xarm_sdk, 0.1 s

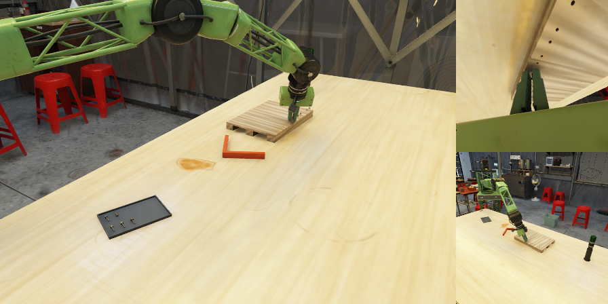R 1142 430 34, 9 37 -93, -97 25 1, 6. Base. Camera 645 -668 506, 20 87 -45, 97 -23 0
arm.set_servo_cartesian([1141.8, 429.9, 33.8, 179.4, 22.3, -105.0])
arm.set_gripper_position(48)
base.move(0.0, 0.0, 0.0)

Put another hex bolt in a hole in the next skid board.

arm.set_servo_cartesian([1141.8, 429.9, 32.8, 179.4, 22.3, -105.0])
arm.set_gripper_position(0)
base.move(0.2, 0.2, 0.0)
